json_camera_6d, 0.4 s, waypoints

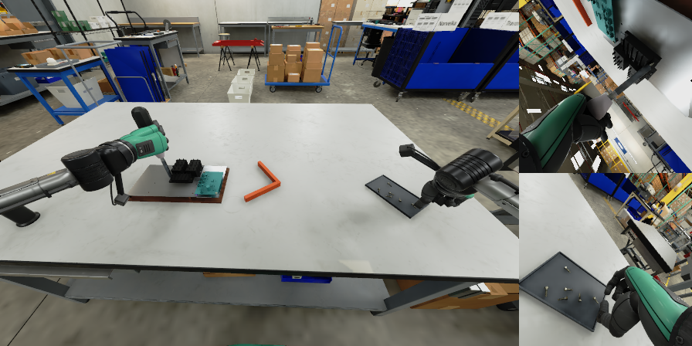R 465 88 497, 2 72 69, 86 -37 35, 3, tips 18 34 106, 19 60 108, 7 43 74, -10 40 66, -21 39 59. L -324 -111 520, -49 -50 72, -87 21 -45, 0, tips 16 -62 116, 22 -47 118, 4 -32 116, -10 -37 74, -23 -36 71. Base. Head 2 29. Camera 434, -1 -73 -69
{"right": {"position": [0.465, 0.088, 0.497], "rotation": [-0.506, -0.589, 0.630, 0.862, -0.365, 0.350], "gripper": 0.003, "thumb": [0.018, 0.034, 0.106], "index": [0.019, 0.060, 0.108], "middle": [0.007, 0.043, 0.074], "ring": [-0.010, 0.040, 0.066], "little": [-0.021, 0.039, 0.059]}, "left": {"position": [-0.324, -0.111, 0.520], "rotation": [-0.073, 0.842, 0.534, -0.871, 0.207, -0.446], "gripper": 0.000, "thumb": [0.016, -0.062, 0.116], "index": [0.022, -0.047, 0.118], "middle": [0.004, -0.032, 0.116], "ring": [-0.010, -0.037, 0.074], "little": [-0.023, -0.036, 0.071]}, "base": [0.000, 0.000, 0.000], "head": [0.027, 0.505]}

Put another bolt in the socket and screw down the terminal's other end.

{"right": {"position": [0.465, 0.088, 0.496], "rotation": [-0.507, -0.590, 0.629, 0.862, -0.366, 0.351], "gripper": 0.003, "thumb": [0.018, 0.033, 0.106], "index": [0.019, 0.060, 0.108], "middle": [0.007, 0.043, 0.074], "ring": [-0.010, 0.040, 0.066], "little": [-0.021, 0.039, 0.059]}, "left": {"position": [-0.324, -0.109, 0.521], "rotation": [-0.069, 0.845, 0.530, -0.871, 0.207, -0.445], "gripper": 0.001, "thumb": [0.024, -0.073, 0.110], "index": [0.019, -0.036, 0.112], "middle": [0.004, -0.031, 0.116], "ring": [-0.010, -0.040, 0.066], "little": [-0.021, -0.039, 0.059]}, "base": [0.000, 0.000, 0.000], "head": [0.027, 0.505]}
